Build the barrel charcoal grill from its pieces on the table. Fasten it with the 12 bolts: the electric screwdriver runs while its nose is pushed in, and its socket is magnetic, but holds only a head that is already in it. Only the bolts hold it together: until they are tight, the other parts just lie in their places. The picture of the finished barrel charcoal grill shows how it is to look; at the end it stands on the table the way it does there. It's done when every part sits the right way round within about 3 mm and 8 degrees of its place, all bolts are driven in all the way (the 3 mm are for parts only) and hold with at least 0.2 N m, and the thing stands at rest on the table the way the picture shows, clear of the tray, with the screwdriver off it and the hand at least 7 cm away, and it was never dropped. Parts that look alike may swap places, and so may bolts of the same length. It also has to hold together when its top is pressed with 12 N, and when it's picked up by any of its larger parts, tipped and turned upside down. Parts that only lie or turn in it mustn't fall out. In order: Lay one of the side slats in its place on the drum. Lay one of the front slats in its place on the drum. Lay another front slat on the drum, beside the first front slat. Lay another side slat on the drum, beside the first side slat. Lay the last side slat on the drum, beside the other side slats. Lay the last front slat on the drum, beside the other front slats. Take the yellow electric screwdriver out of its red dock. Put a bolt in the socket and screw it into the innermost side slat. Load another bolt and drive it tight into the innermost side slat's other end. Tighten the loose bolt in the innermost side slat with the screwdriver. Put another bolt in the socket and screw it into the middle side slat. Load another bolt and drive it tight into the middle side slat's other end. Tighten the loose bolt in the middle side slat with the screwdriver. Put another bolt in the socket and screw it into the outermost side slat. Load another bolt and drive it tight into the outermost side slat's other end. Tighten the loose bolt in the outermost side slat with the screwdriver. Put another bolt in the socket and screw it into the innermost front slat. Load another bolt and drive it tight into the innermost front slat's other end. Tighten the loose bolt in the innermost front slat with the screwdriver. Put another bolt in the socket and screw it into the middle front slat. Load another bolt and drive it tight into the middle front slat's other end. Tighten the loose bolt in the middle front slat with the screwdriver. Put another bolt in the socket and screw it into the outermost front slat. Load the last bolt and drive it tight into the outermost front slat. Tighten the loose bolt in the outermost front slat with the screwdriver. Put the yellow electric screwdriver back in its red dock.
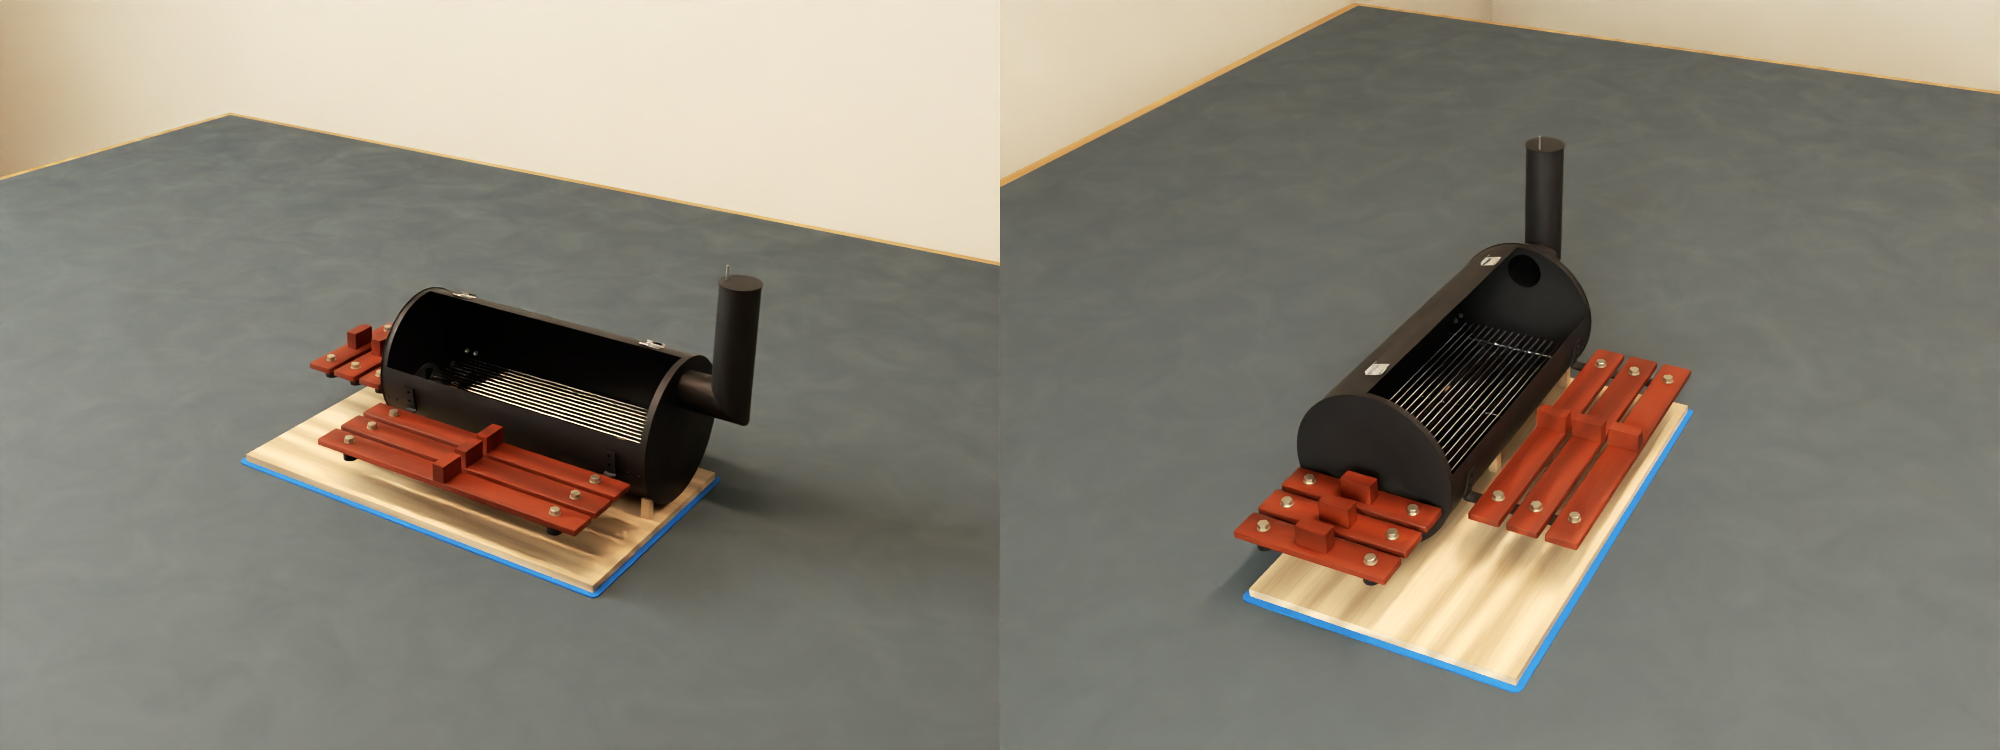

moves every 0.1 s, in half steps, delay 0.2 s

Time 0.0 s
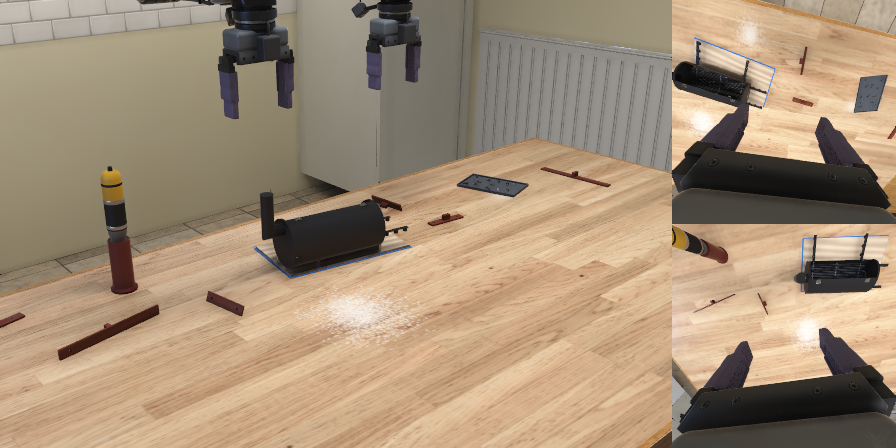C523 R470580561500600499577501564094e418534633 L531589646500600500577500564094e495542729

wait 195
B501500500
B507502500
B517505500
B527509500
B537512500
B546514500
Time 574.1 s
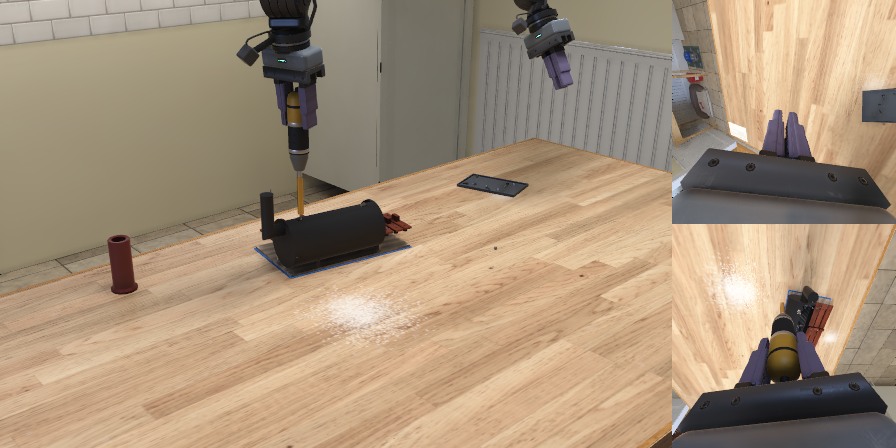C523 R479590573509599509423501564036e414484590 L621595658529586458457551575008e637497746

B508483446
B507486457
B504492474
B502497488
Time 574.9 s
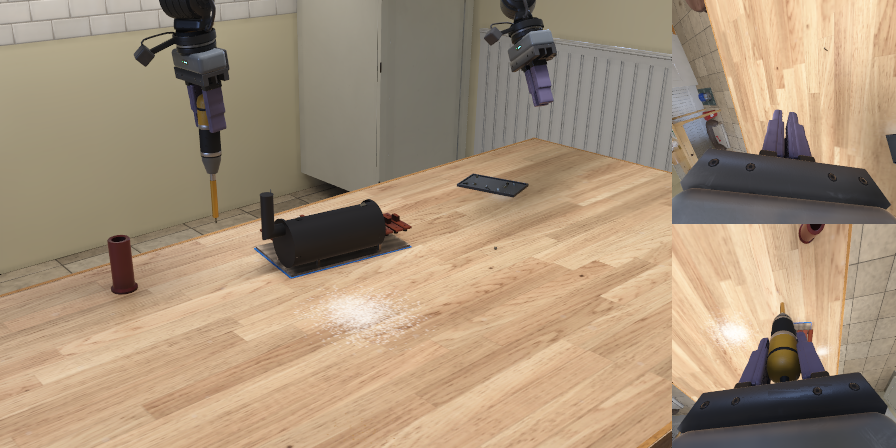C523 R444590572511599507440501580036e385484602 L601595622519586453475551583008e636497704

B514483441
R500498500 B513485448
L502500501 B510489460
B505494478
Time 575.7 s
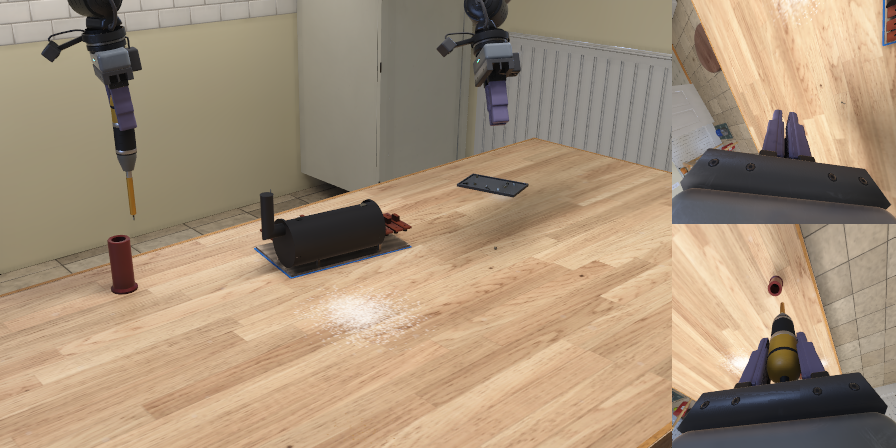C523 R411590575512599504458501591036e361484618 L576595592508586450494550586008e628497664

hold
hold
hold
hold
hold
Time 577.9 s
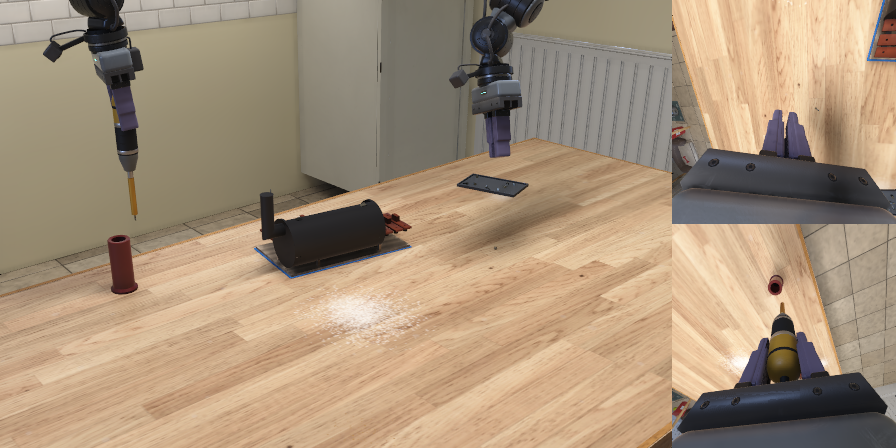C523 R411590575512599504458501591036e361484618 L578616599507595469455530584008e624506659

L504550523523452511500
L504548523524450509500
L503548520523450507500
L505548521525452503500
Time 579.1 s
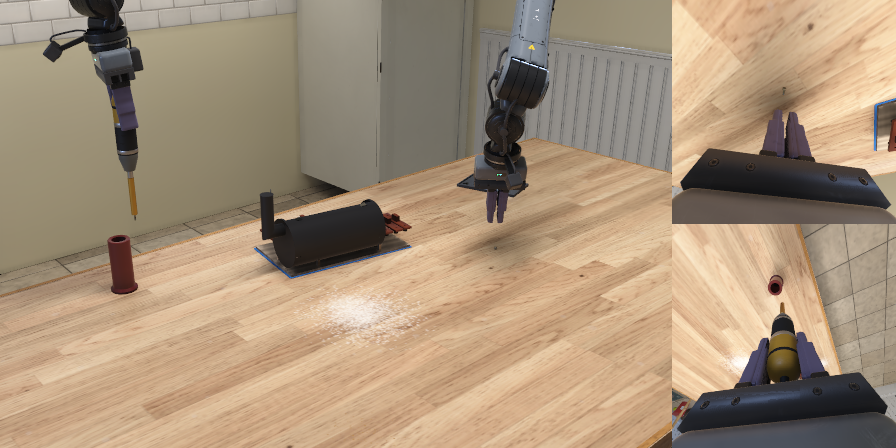C523 R411590575512599504458501591036e361484618 L580654614501597525400499507008e595532643

L503522497
L503512499
L501504498500500500500
hold
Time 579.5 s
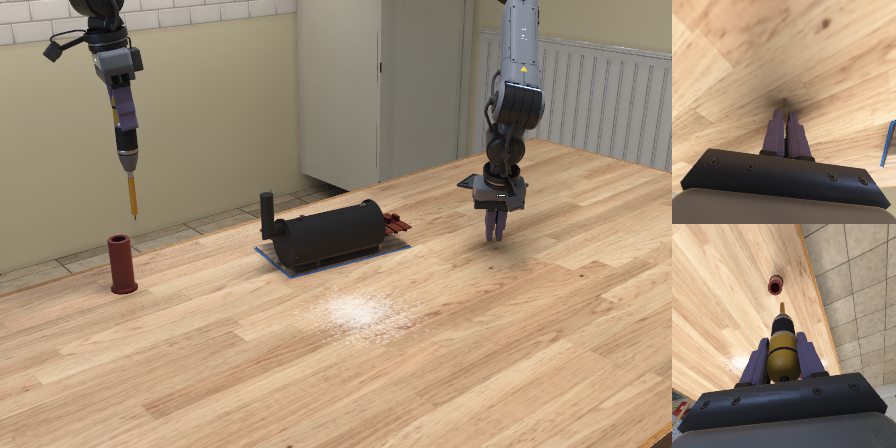C523 R411590575512599504458501591036e361484618 L580660614501597525400500506008e589536642

hold
hold
L500500500
hold
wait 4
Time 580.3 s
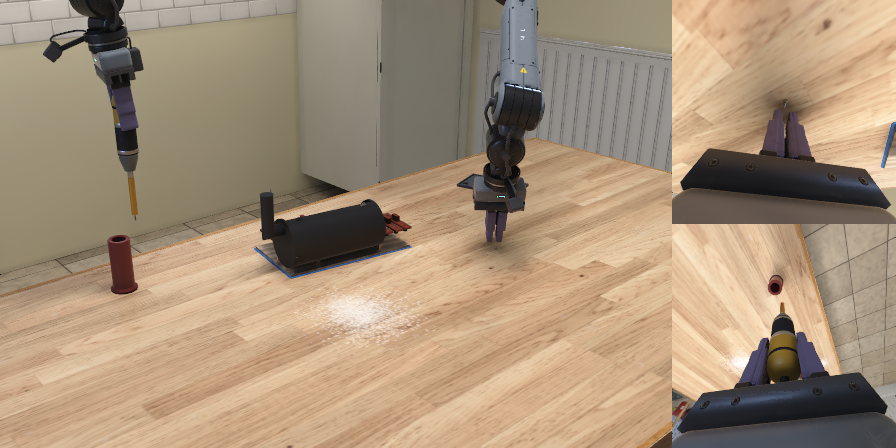C523 R411590575512599504458501591036e361484618 L580660614501597525400500505008e589536642

hold
hold
hold
hold
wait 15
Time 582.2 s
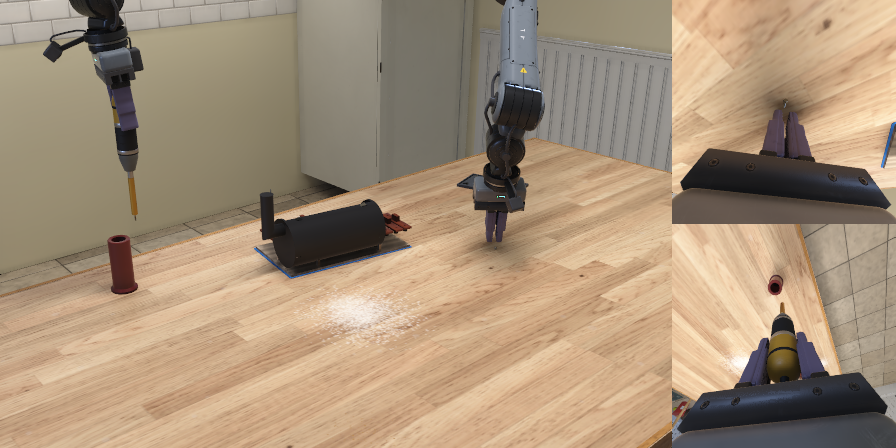C523 R411590575512599504458501591036e361484618 L580660614501597525400500505008e589536642

hold
hold
hold
hold
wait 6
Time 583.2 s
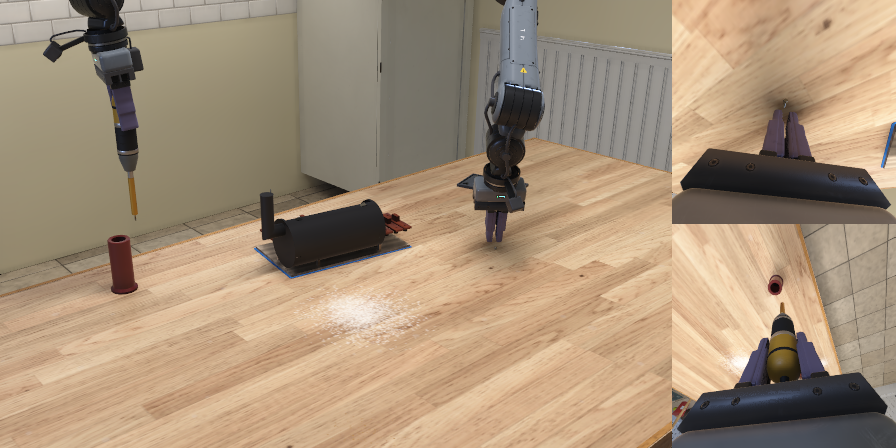C523 R411590575512599504458501591036e361484618 L580660614501597525400500505008e589536642

hold
hold
hold
hold
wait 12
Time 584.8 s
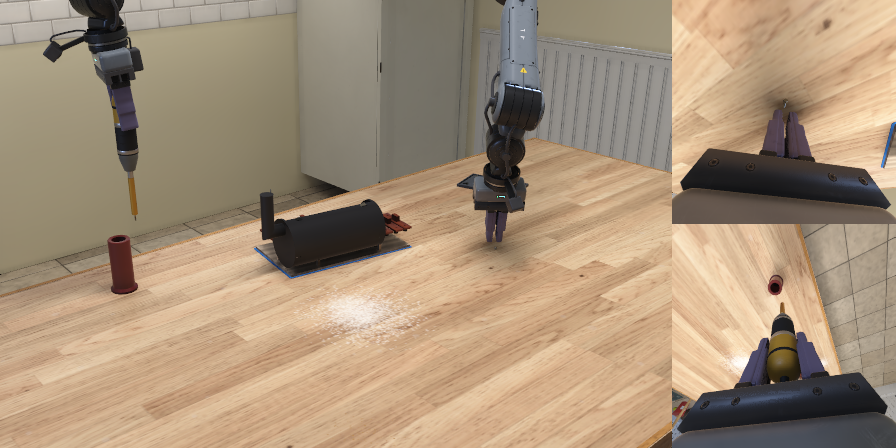C523 R411590575512599504458501591036e361484618 L580660614501597525400500505008e589536642

hold
hold
hold
hold
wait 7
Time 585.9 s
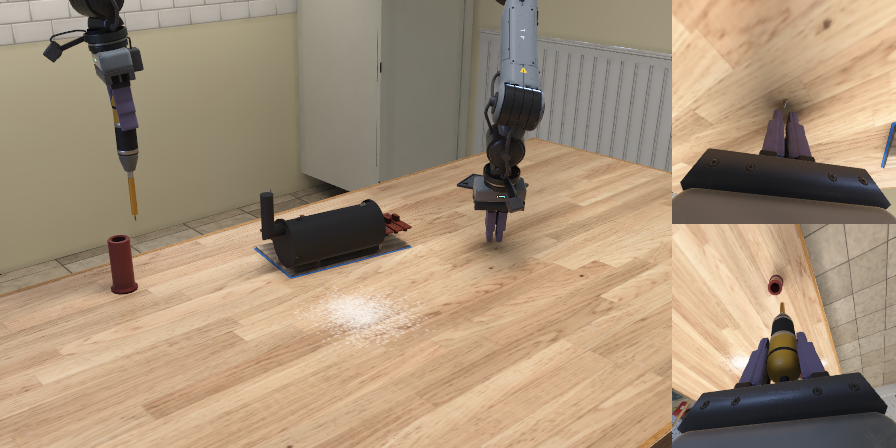C523 R411590575512599504458501591036e361484618 L580660614501597525400500505008e589536642

hold
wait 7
L501506498500498500500
L501510498500496500500
L500512500500494500500
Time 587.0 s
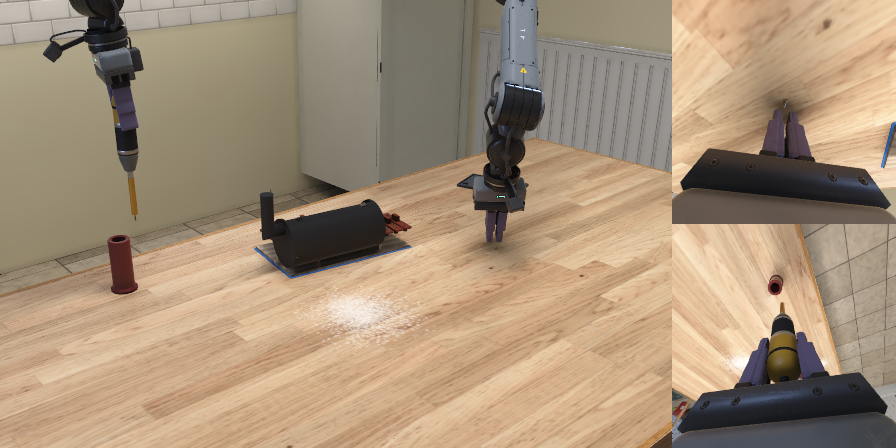C523 R411590575512599504458501591036e361484618 L580661614501597525400500505008e588536642

L500510500
L501510498500498500500
L501508498500498500500
L498506499
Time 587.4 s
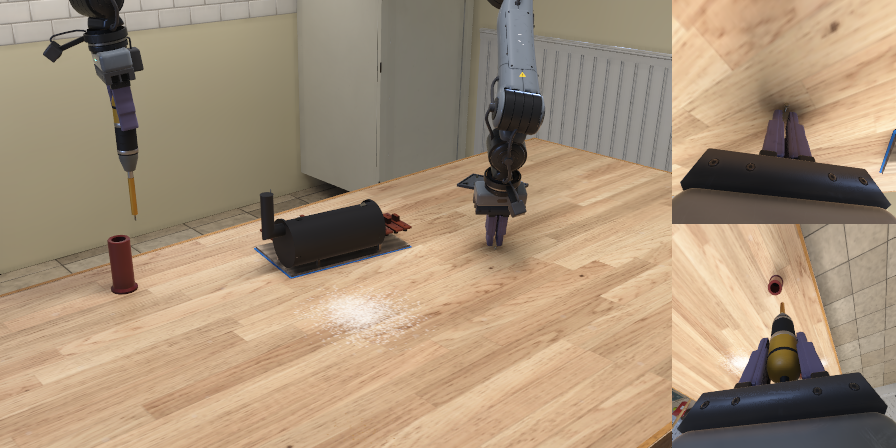C523 R411590575512599504458501591036e361484618 L580663614500597525400500502008e585537641

L500504500
hold
L500504500500500500492
hold
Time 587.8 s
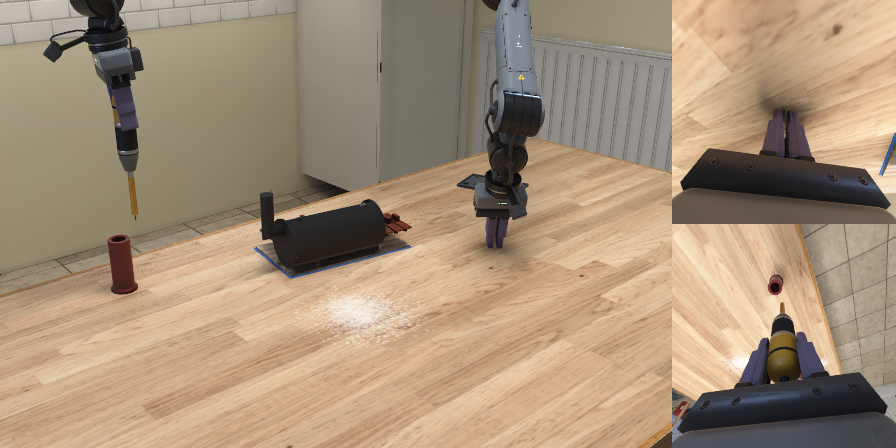C523 R411590575512599504458501591036e361484618 L580664614500597525400500501008e584538641

hold
hold
hold
hold
hold
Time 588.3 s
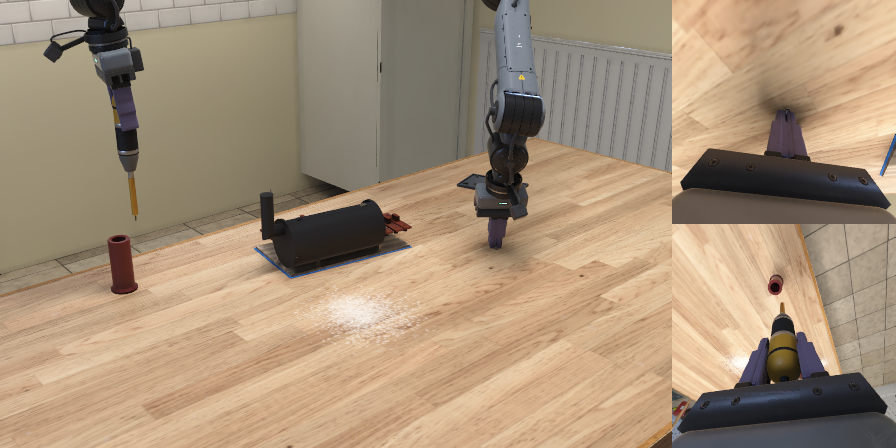C523 R411590575512599504458501591036e361484618 L581664614500597526400500501002e584538641

hold
hold
hold
hold
hold
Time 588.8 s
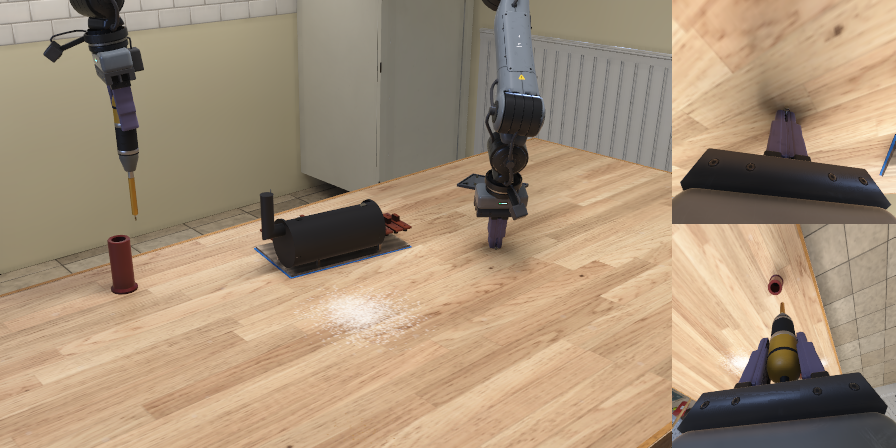C523 R411590575512599504458501591036e361484618 L581664614500597525400500501002e584538641

hold
hold
hold
hold
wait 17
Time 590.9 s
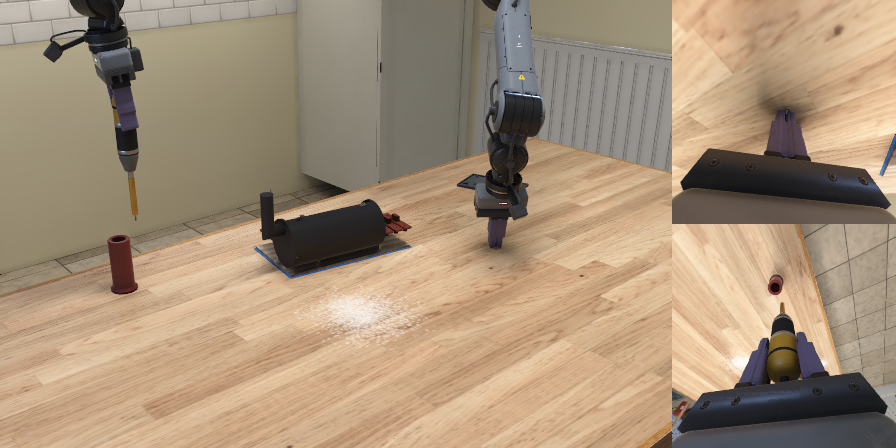C523 R411590575512599504458501591036e361484618 L581664614500597525400500501002e584538641

hold
hold
hold
hold
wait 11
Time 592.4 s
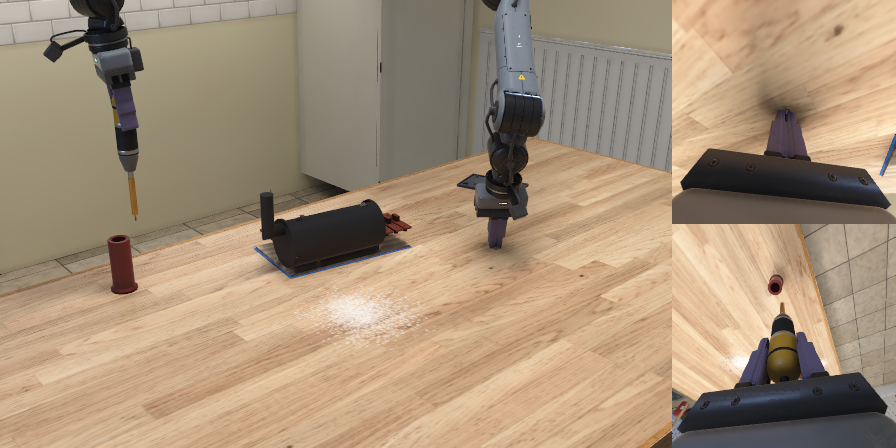C523 R411590575512599504458501591036e361484618 L581664614500597525400500501002e584538641

hold
hold
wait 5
L497490501
L497468501
